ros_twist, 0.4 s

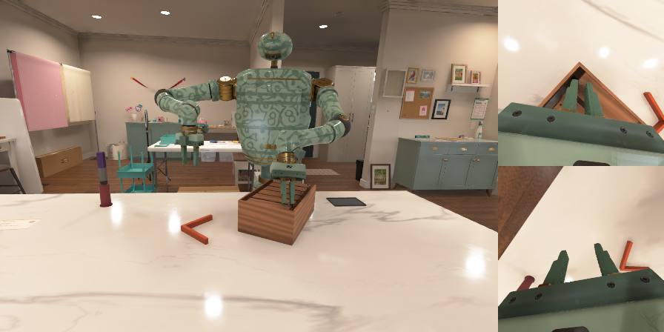R 379 -331 187, 0 0 -100, 34 94 0, 48. L 618 70 131, 53 4 -85, 17 -98 6, 13. Base. Camera 1384 18 417, -97 -10 -23, -10 99 2

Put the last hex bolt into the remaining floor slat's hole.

right_twist: {linear: {x: 0.000, y: 0.000, z: 0.000}, angular: {x: 0.00, y: 0.00, z: 0.00}}
right_gripper: {position: 0.048}
left_twist: {linear: {x: -0.002, y: 0.001, z: 0.023}, angular: {x: 0.00, y: 0.00, z: 0.00}}
left_gripper: {position: 0.013}
cmd_vel: {linear: {x: 0.000, y: 0.000}, angular: {z: 0.000}}
